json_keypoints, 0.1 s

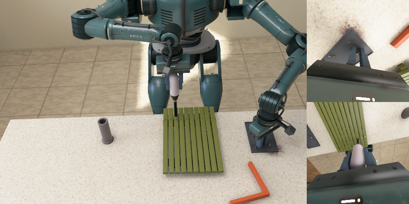R 413 -38 214, 0 0 -100, 3 -100 0, 34. L 521 271 18, 0 0 -100, 58 -82 0, 12. Base. Camera 1299 -4 986, -72 -9 -69, -5 100 -8
{"right": {"points": [412.2, -38.8, 333.6, 411.9, -11.6, 213.7, 413.4, -65.3, 213.5]}, "left": {"points": [521.6, 271.4, 138.3, 530.7, 258.4, 18.3, 512.1, 284.5, 18.3]}, "base": [0.0, 0.0, 0.000]}

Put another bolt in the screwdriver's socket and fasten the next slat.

{"right": {"points": [412.3, -38.7, 332.6, 412.4, -28.2, 212.6, 413.0, -48.6, 212.5]}, "left": {"points": [521.6, 271.4, 136.3, 530.7, 258.4, 16.3, 512.1, 284.5, 16.3]}}
